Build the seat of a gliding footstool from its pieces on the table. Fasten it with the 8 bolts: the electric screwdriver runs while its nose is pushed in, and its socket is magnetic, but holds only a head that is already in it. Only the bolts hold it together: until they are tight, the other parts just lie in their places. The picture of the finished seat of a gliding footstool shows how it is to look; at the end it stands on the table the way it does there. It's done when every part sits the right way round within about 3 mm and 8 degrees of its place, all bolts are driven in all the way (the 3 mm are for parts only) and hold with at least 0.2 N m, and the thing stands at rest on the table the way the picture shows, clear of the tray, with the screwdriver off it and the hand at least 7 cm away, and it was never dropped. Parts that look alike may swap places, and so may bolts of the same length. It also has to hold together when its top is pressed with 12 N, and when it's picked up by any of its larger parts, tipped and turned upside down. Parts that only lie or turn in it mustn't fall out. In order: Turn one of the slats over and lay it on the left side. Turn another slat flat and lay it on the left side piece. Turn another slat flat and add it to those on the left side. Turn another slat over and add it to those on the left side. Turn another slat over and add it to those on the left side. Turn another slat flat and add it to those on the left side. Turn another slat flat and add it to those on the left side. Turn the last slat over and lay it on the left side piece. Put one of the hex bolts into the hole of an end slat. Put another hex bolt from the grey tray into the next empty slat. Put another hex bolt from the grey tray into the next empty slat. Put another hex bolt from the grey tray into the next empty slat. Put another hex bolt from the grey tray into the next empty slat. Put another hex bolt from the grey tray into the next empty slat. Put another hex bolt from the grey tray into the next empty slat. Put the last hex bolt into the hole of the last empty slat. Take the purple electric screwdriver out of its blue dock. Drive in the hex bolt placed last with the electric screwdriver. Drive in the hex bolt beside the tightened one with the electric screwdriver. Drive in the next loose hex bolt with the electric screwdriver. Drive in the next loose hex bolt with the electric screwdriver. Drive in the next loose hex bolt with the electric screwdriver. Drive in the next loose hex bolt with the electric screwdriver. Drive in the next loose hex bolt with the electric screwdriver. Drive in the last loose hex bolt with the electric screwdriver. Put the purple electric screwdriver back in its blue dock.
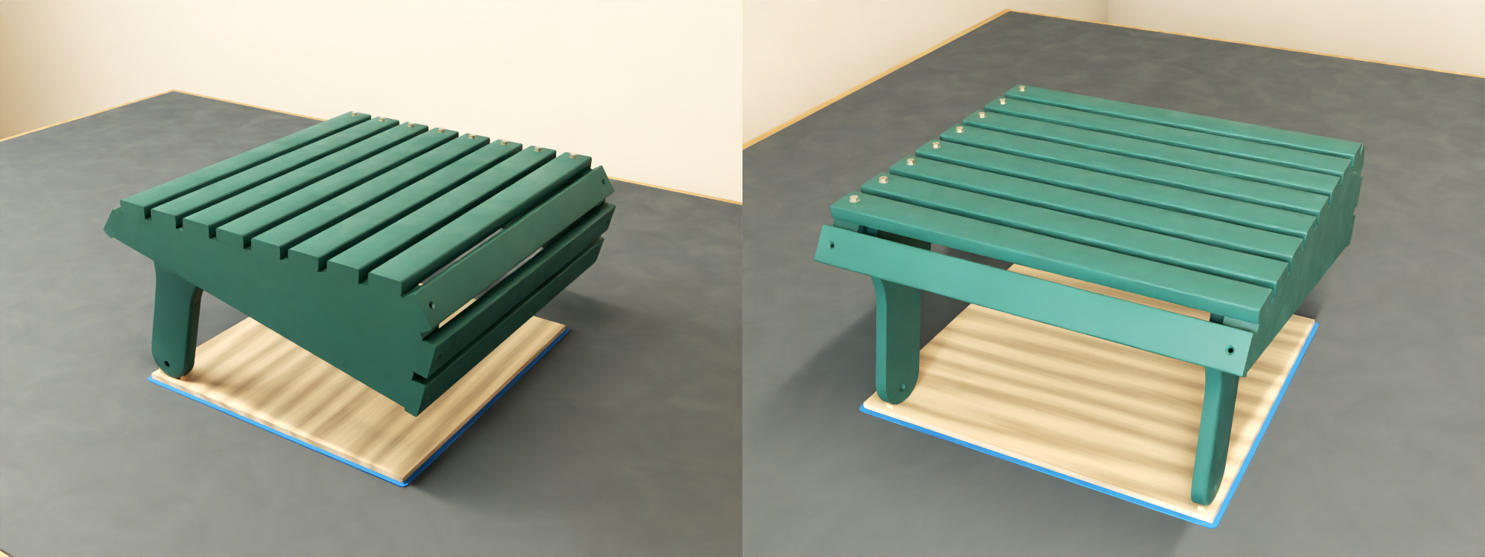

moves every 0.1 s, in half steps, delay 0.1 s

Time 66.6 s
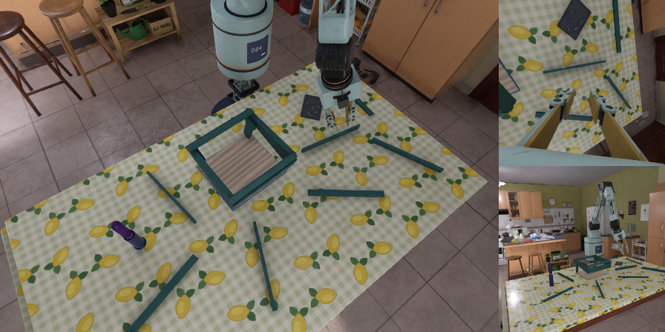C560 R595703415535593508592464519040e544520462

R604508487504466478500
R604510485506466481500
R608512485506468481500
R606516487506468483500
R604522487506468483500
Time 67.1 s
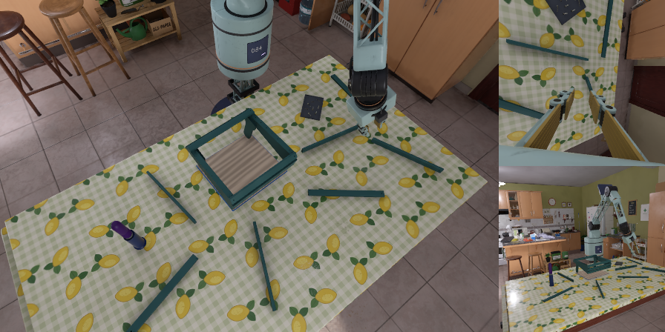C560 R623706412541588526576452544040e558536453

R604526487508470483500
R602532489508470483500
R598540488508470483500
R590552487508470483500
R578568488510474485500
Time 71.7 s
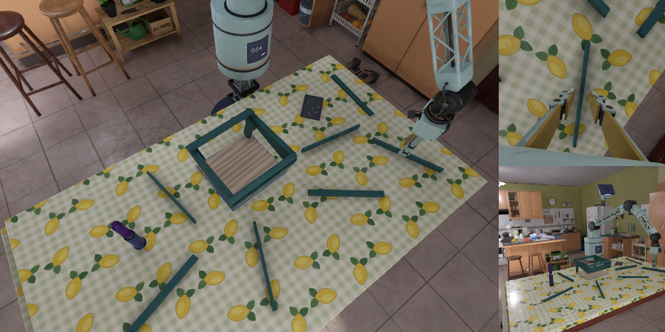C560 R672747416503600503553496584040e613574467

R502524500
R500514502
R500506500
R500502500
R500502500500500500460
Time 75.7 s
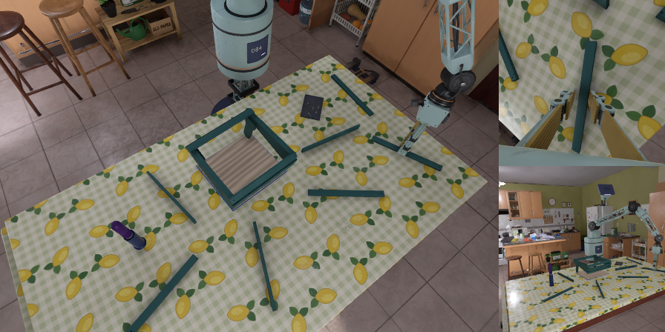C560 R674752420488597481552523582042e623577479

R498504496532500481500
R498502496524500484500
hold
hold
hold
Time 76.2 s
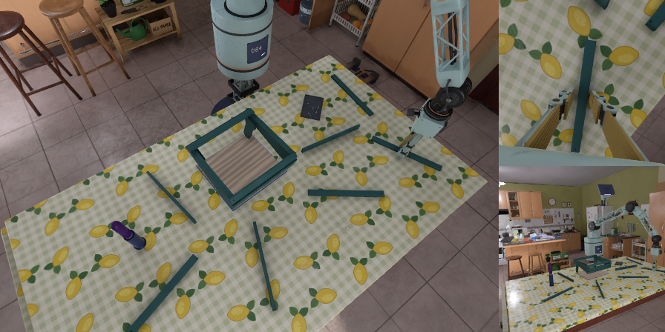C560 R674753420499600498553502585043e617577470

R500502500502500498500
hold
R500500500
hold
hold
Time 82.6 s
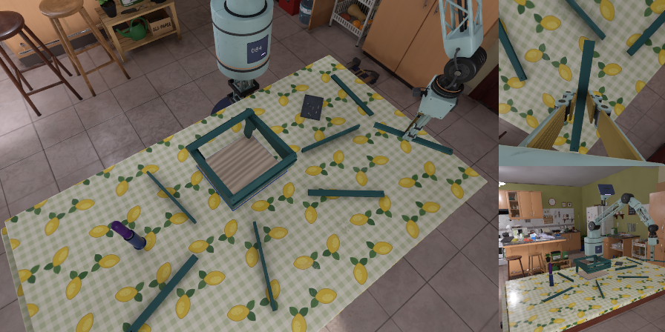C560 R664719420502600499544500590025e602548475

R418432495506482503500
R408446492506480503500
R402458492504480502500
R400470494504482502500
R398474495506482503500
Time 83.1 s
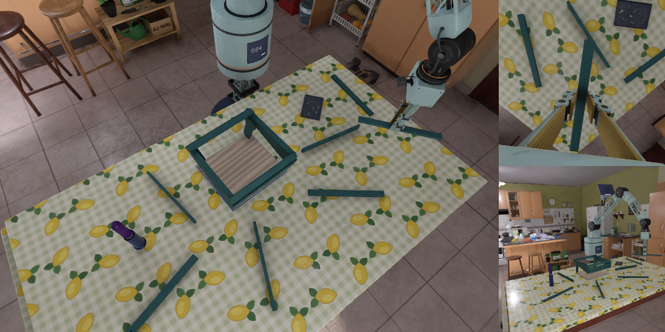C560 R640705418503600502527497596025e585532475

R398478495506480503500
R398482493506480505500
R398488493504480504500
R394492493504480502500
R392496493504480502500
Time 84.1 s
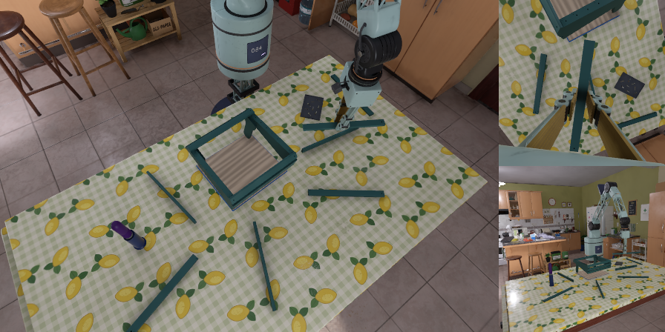C560 R586700415502600508492492599025e555519468

R392500493504480504500
R392500495504480504500
R392500495504480504500
R392500495504480504500
R394502495502480504500
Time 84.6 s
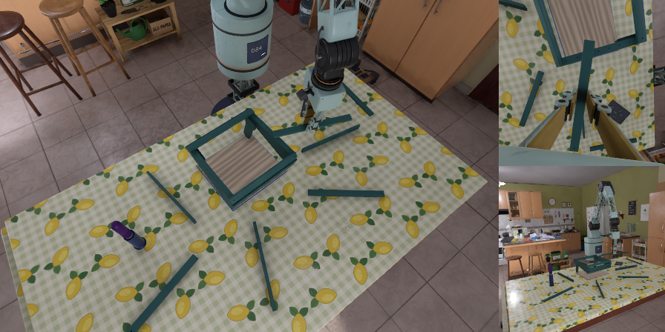C560 R554700413500599511471489595025e535516463

R396502495502482504500
R396502497503482506500
R394502495503480506500
R394502493503480506500
R392500493501480506500
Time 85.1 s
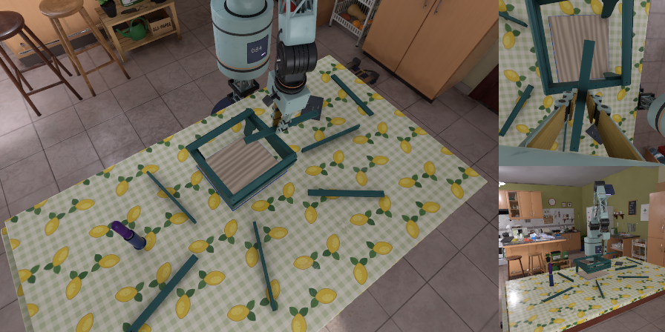C560 R526701412497599513455487588025e519515460

R390500491502480504500
R392500491502482504500
R394502491501484506500
R396504493501486506500
R398506495501490506500
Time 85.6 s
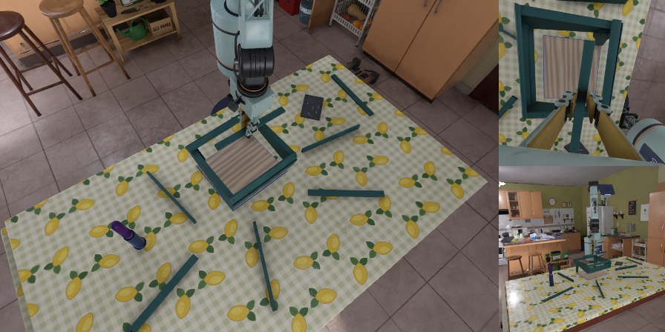C560 R500701410494599514442485580025e505515458

R406512494501492506500
R426522494
R452528497
R476530497
R492524499
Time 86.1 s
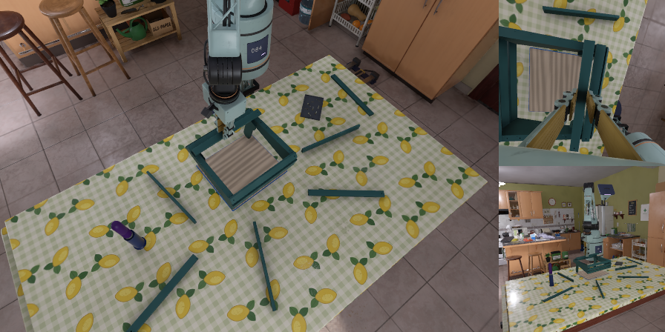C560 R480707409492599515439483578025e492520454

R500514500
hold
hold
hold
hold
hold
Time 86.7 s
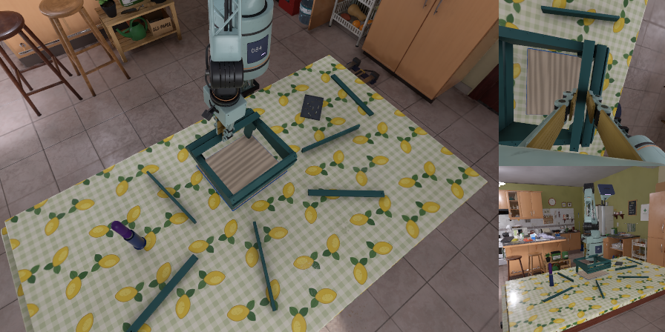C560 R480709409491599514439483578025e492521453

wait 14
R500500500
R500506500498500498500
R500514500
R498514500498500498500
R500510498
R498506500
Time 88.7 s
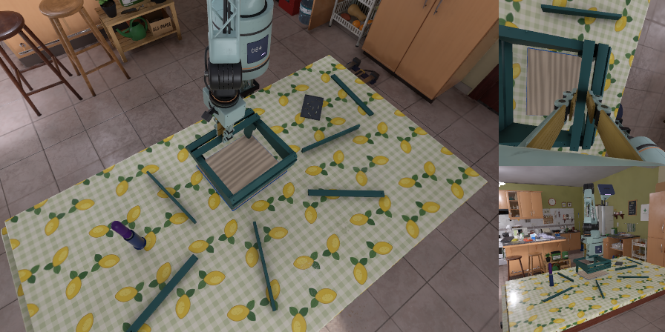C560 R480711409492599513439485578025e491522452

R498506502
R498506504
R496506504
R495506506
hold
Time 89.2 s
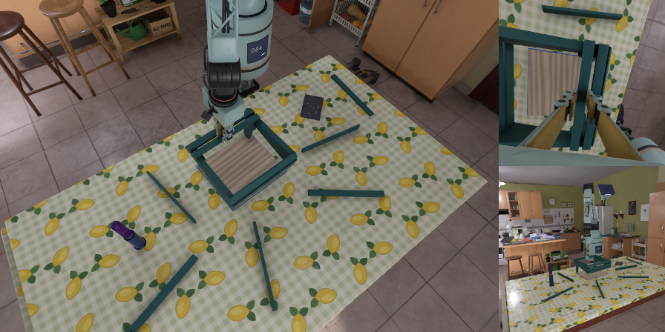C560 R480711409492599512439486578025e491522452

hold
hold
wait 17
R500502502
R502496500
R504492498
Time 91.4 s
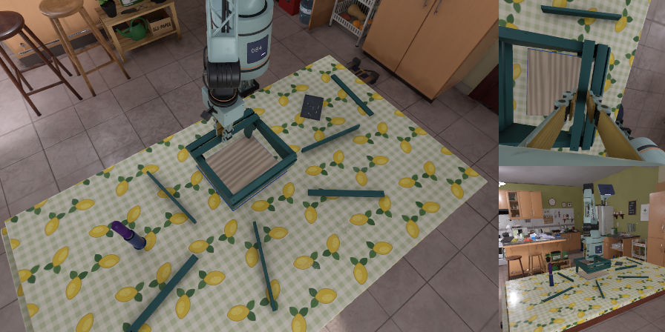C560 R480711409492599513439485578025e491521452

hold
hold
R500498500
R500498500
hold
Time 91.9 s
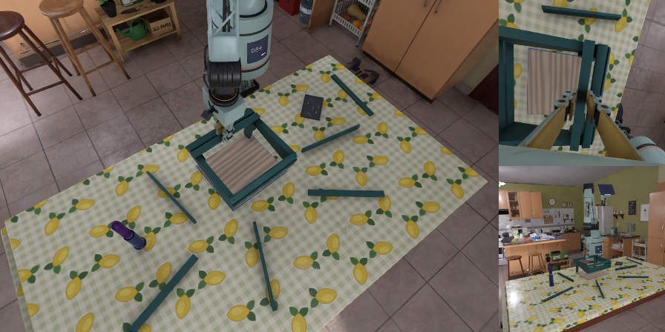C560 R480710409492599513439485578025e491521453

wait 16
R500502500498500500500
R500506500498500498500
R500508502498500498500
R500506502498500498500
R500504502
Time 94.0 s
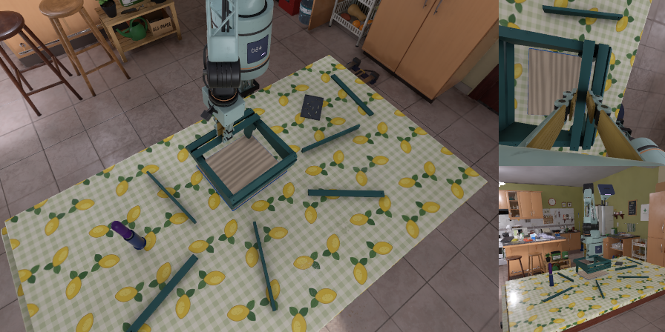C560 R480711409493599512439486578025e490521452

R500504502
R498504502
R498504504
R498504504
R498502502
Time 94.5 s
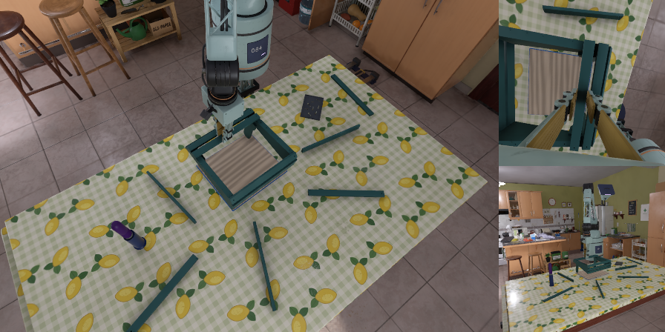C560 R480711410493599511439487578025e490521452

R498500502
hold
hold
hold
hold
hold
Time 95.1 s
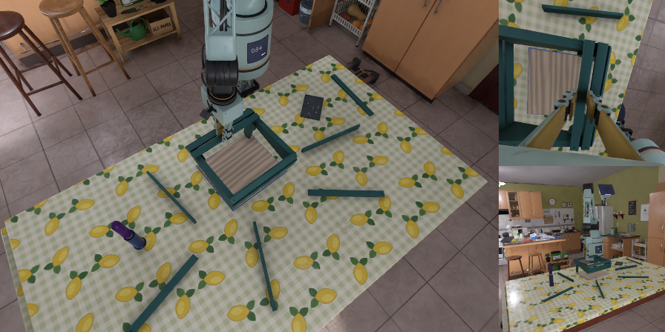C560 R480711410494599511439487578025e490521453

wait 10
R498502500500500502514
R498502500500500502513
hold
R500500500502500500500
hold
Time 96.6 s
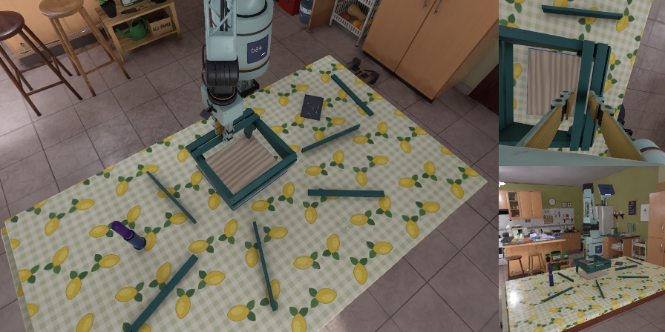C560 R480711410493599511439487578038e490521452

R500490500
R500482502
hold
R500496500
hold
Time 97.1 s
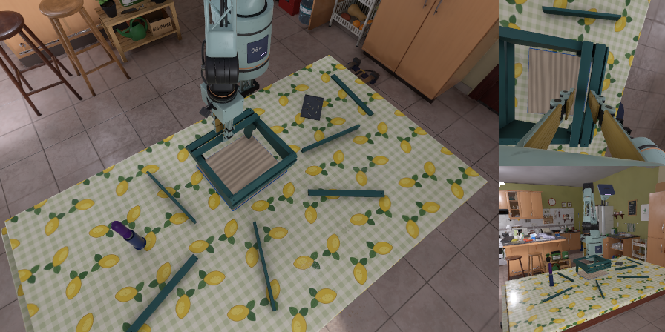C560 R480709410493599511439487578038e490519454

hold
hold
hold
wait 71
R500494498
R498480498
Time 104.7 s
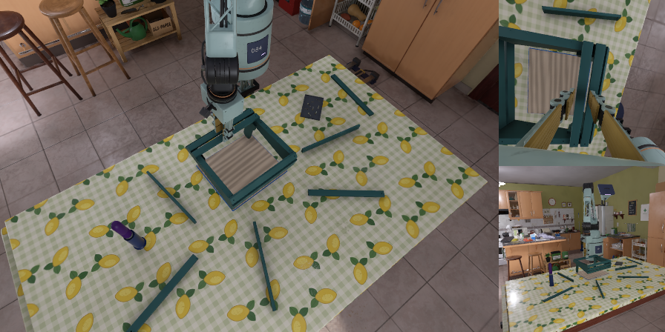C560 R480709410493599512439487578038e490519454

R487468491500502500500
R468468479498508500500
R448476462498518498500
R429488452498534498500
R419496445496546498505
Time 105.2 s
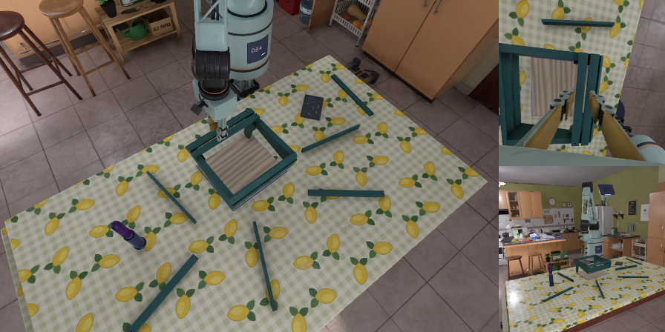C560 R474702405494599511444488582038e486517457

R417500443494550499500
R417498443494552501500
R417498445494552501500
R419502445494552501496
R417508445492552503500
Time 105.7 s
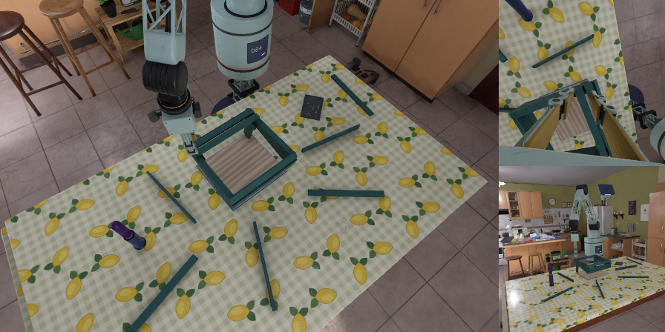C560 R449701388501600509492491599043e466526453

R419518445492552503500
R425534448491554505500
R433552453491554505500
R444572460491552505500
R453584469491550507500
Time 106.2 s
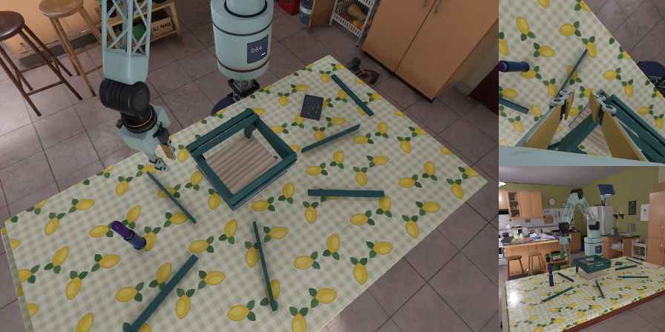C560 R430708375503600504537495593040e455536447

R464590476493548507500
R476582483493538505500
R481572488493522505500
R489556491495510506500
R494540495496504504500
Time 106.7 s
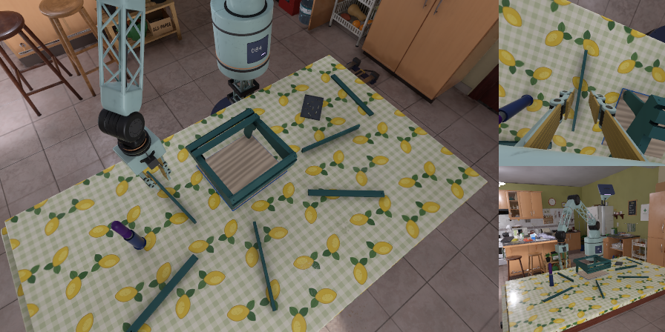C560 R420731369501600501570499572040e447555437

R500526498
R500512500
hold
hold
hold
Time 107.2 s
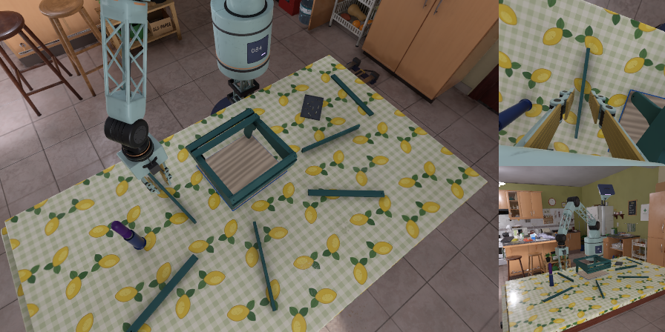C560 R419735369500600499571501571040e447557436

hold
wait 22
R500502500
R502510500
R502522498
R502536498
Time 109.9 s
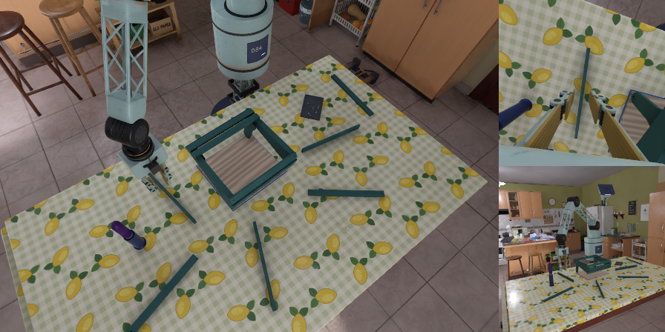C560 R419737369500600499571501571040e446558435

R504548500
R504550502
R500542500
R498530500
R500522500
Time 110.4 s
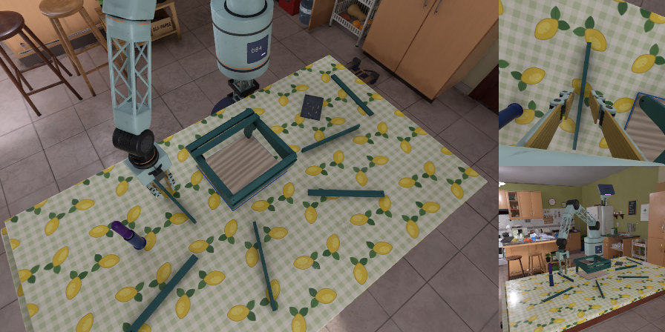C560 R420748368500600500571501571040e445567431

R502512500
hold
R500502500
hold
R500500500500500500461
hold
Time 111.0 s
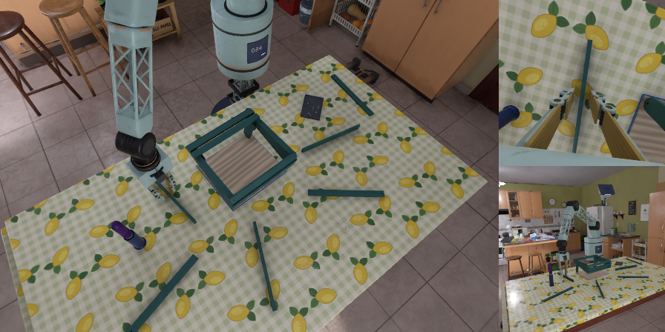C560 R420751368500600499571501571040e445568431

hold
hold
hold
hold
hold
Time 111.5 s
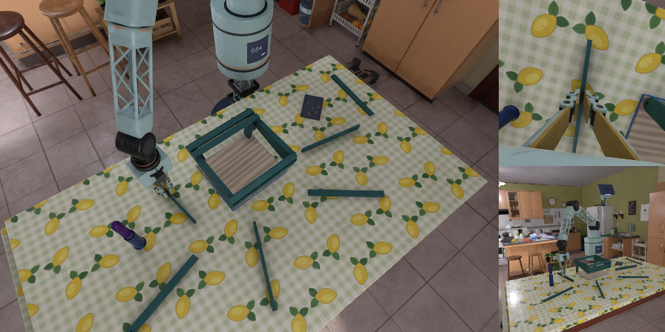C560 R420751368500600499570501571010e445568431

hold
hold
hold
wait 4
R500496500
R500484500
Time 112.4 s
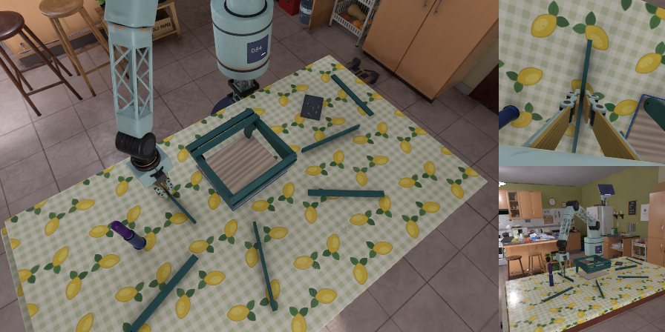C560 R420751368500600499570501571009e445568431

R494468503500504500500
R474454513500518500500
R457448524502534498500
R444446532502548498500
R436452536502558498500
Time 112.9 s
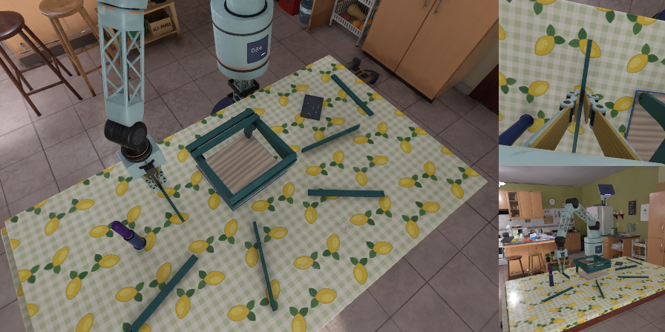C560 R412739373499600499585501552009e441558437

R429468541502562500500
R427492543502562500500
R429524541502562500500
R434546537500558502500
R445552530500550502500
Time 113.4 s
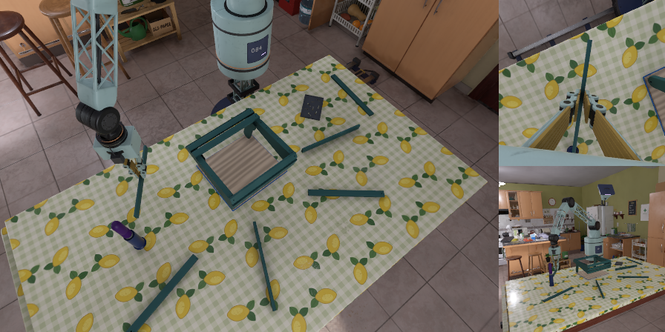C560 R392740384500600500600500496009e427559444

R457544526500540502500
R470538517500524504500
R481532510500512504500
R491524505
R498518502502500504500
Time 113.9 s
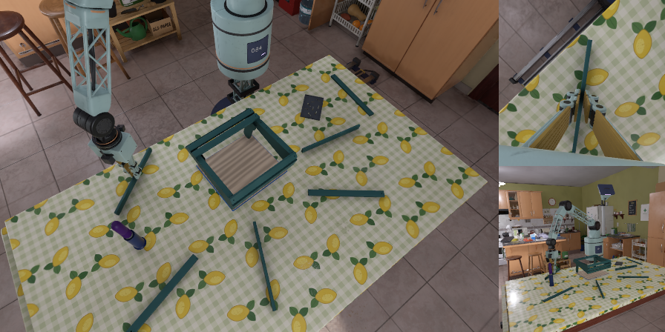C560 R385750389500600500597500474009e421567444

R504506498505498515500
R508500497508500523500
R513500495509500529500
R510500497509498529500
R510500497509498531500
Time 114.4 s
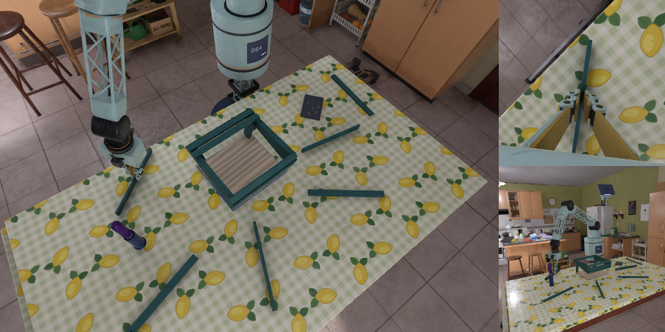C560 R386751389481598505595519475009e431566438

R512500497509500531500
R514500497511500533500
R511502495511500533500
R509502495509500533500
R508502497507500529500
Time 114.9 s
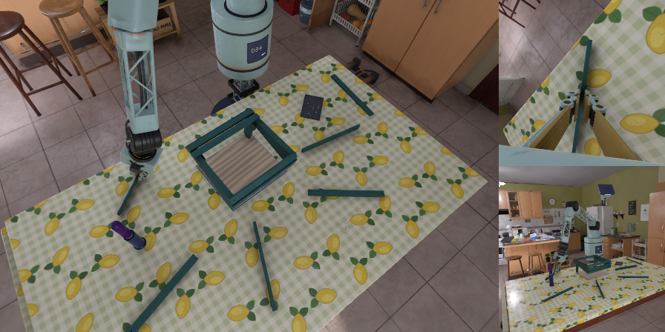C560 R389751388456589512586546477009e446571429

R506502497506500523515
R502500498505500513507
hold
hold
hold
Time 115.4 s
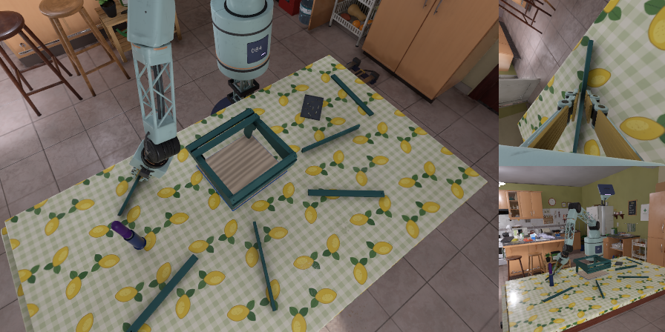C560 R390751388447584514581555479017e452574425

hold
R500500500498500498504
R498498502497500490500
R496496502494500479510
R496498502493500473500
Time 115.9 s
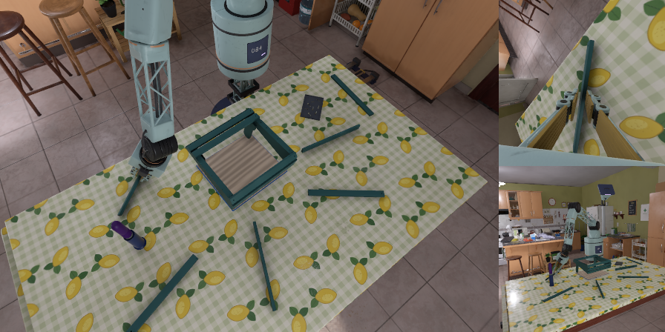C560 R389751388453587512584549478026e448572428

R498500500491500469505
R496502500492500465500
R494502501490500465507
R496504500489500467500
R496504500491500469505
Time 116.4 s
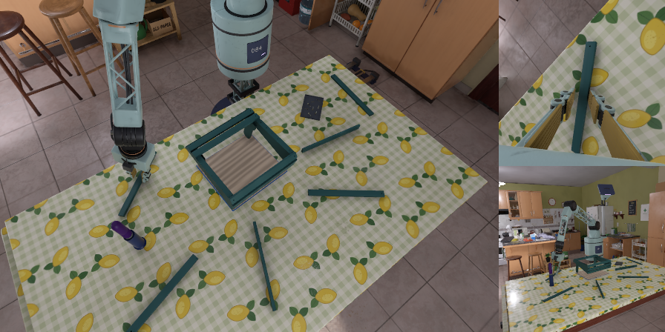C560 R389752388478597506594522475037e434567436

R496504500491500469500
R496504502491500469500
R498500500490500477500
R500500498
hold
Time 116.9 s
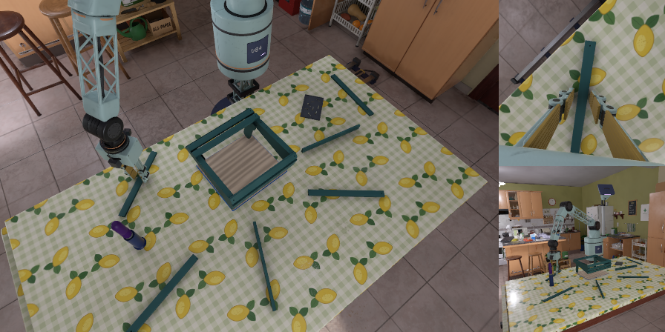C560 R388753388498600500597502475042e423568441

hold
R498500500500500498500
hold
hold
hold
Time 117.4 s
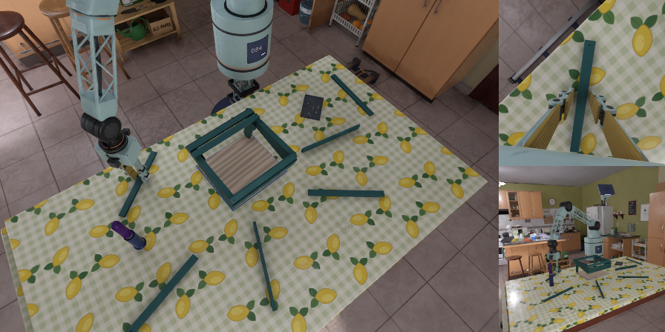C560 R388753388499600500597501474042e423568442

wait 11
R502502500
hold
hold
hold
R500500500500500500460
R500500500500500500460
R500500500500500500460
R500500500500500500460
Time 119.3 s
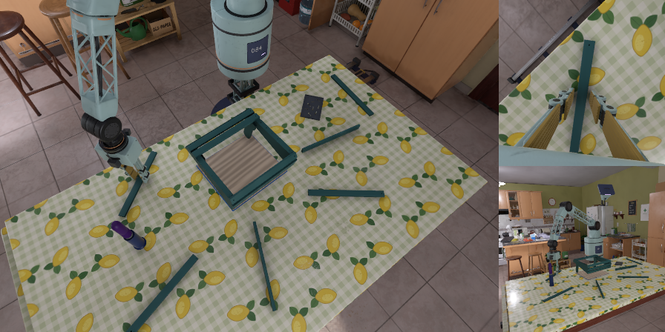C560 R388753388499600500597501474040e423568442

hold
hold
hold
hold
hold
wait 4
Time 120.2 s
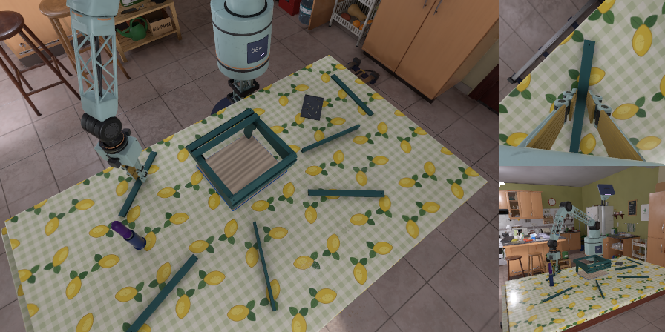C560 R388753388499600500597501475025e423568442

hold
hold
hold
hold
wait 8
R500500500
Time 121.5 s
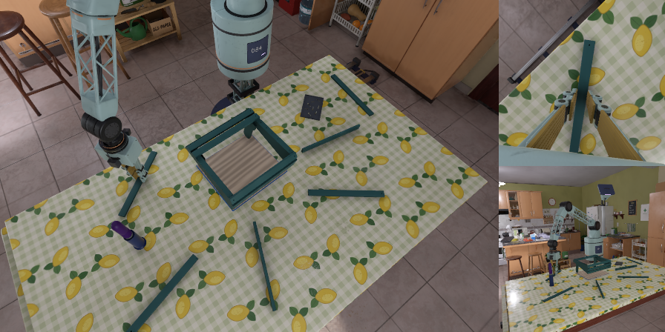C560 R388753388499600500597501475025e423568442

hold
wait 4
R500496500
R500482500
R502464502
R506440505
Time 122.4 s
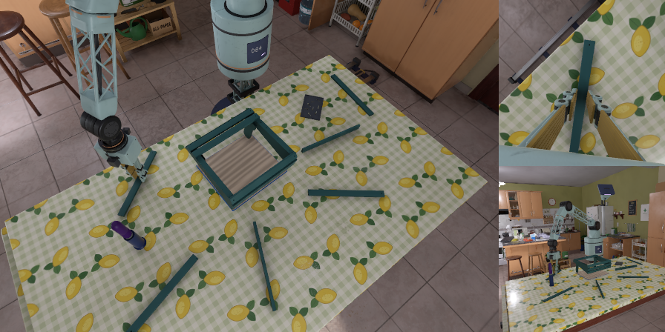C560 R388749388499600500597501474025e423565443

R510424505502504500500
R516408504502508500500
R520400502504510502500
R522398504504512502500
R528400503504516502500
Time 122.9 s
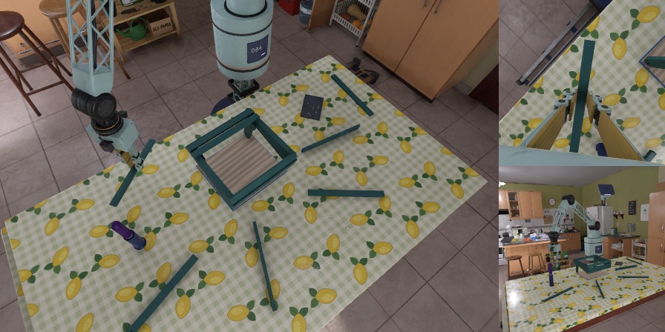C560 R393724389496600499594503467025e432545451

R544410507506516503500
R559418508506516505500
R575434514506516505500
R586448519506516505500
R595464518506516503500
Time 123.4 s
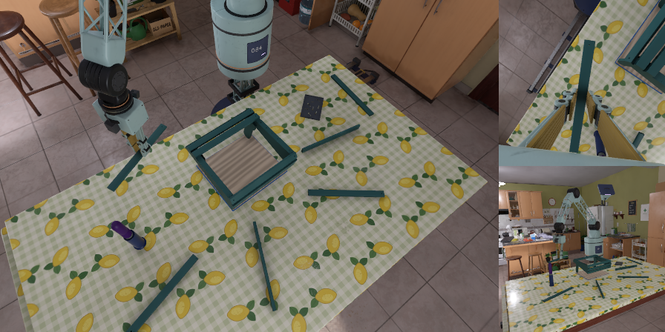C560 R410704393492600502588508453025e449528458

R601474517506516503500
R601486517506516501500
R601492517506516501500
R601498517506516501500
R603500517506516501500
